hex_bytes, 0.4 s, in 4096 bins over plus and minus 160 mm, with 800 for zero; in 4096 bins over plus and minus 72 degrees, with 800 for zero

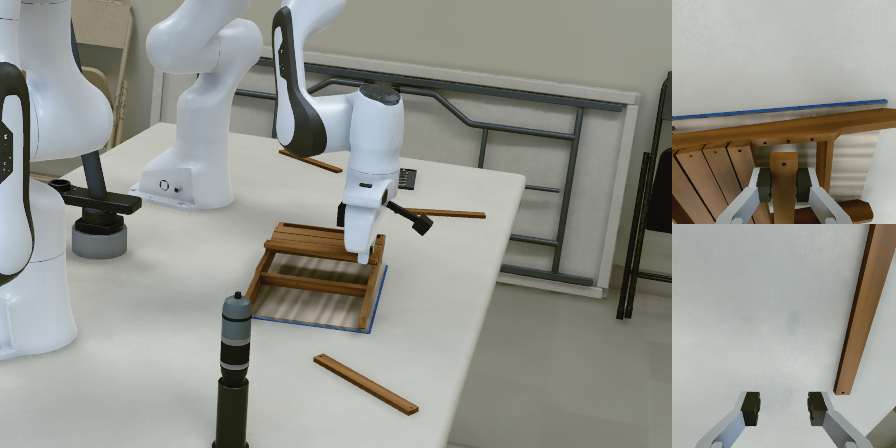R -491 684 1144, 0 100 0, 1 0 -100, 40. L 103 663 1706, 0 100 2, -23 2 -97, 20. Camera 751, 3 34 94, 100 -8 0

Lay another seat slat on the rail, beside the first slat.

7FD7FF8008008008007EA7F0811854800800800FFF
